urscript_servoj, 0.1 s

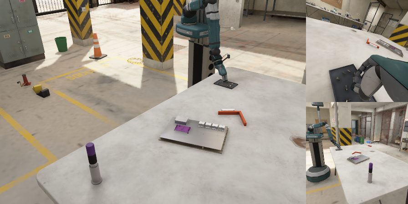R joints -77 65 101 -28 31, 162 575 24, -27 21 -94, 61 79 0, 0, tips 18 38 106, 19 51 108, 7 43 68. Torso joints 716. Base. Camera 1477 1783 815, -44 -76 -48, -85 52 -4
servoj([-1.3431, 1.1291, 1.7714, -0.4818, 0.5481])
rq_move(255)
set_thumb([0.018, 0.038, 0.106])
set_index([0.019, 0.051, 0.108])
set_middle([0.007, 0.043, 0.068])
set_torso([0.716])
set_base([0.000, 0.000, 0.0000])

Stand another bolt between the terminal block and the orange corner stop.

servoj([-1.3365, 1.1273, 1.7755, -0.4877, 0.5544])
set_thumb([0.018, 0.040, 0.105])
set_index([0.020, 0.049, 0.106])
